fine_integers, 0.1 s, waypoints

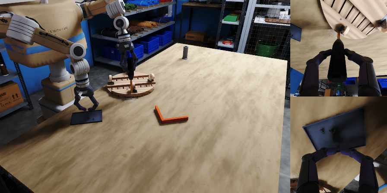R 441 -185 21, -1 0 -100, -91 -41 1, 8, tips 0 -13 130, 0 12 131. L 534 71 173, 26 -10 -96, 23 97 -3, 26, tips 0 20 145, 0 -22 145. Base. Camera 1130 -748 606, -45 73 -51, 85 52 0
44120,-18478,2148,26366,-17053,-123,849,0,-1285,13037,0,1225,13102,53367,7059,17319,3233,28464,-959,2561,0,2020,14458,0,-2201,14547,0,0,0

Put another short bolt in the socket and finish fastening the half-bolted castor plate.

44156,-18448,2111,26308,-17135,-107,833,0,-1287,13030,0,1234,13095,53344,7095,16897,3236,28489,-959,1112,0,-1112,12801,0,2343,11798,8,0,3
